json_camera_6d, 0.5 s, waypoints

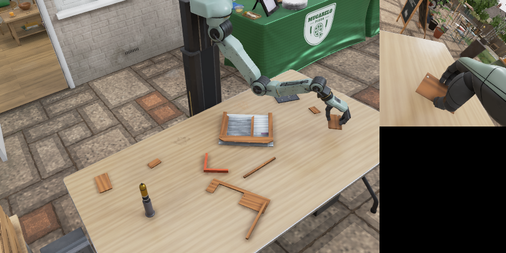R 827 -44 1892, 10 77 63, 95 12 -29, 47, tips 20 22 148, 27 85 150, 5 89 150, -16 82 145. Base. Camera 1331, -10 -77 -63
{"arm": {"position": [0.827, -0.044, 1.892], "rotation": [0.300, -0.627, 0.719, 0.949, 0.117, -0.294], "gripper": 0.047, "thumb": [0.020, 0.022, 0.148], "index": [0.027, 0.085, 0.150], "middle": [0.005, 0.089, 0.150], "ring": [-0.016, 0.082, 0.145]}, "base": [0.000, 0.000, 0.000]}

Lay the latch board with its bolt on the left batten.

{"arm": {"position": [0.810, -0.181, 1.781], "rotation": [0.300, -0.627, 0.719, 0.949, 0.117, -0.294], "gripper": 0.032, "thumb": [0.021, 0.038, 0.146], "index": [0.027, 0.075, 0.147], "middle": [0.005, 0.083, 0.148], "ring": [-0.016, 0.082, 0.145]}, "base": [0.000, 0.000, 0.000]}
